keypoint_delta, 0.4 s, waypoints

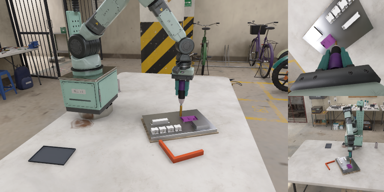R 173 350 901, -1 100 0, -94 0 34, 33. Camera 1271, -1 37 93, 100 2 0

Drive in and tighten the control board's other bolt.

R499500496471500512532500490
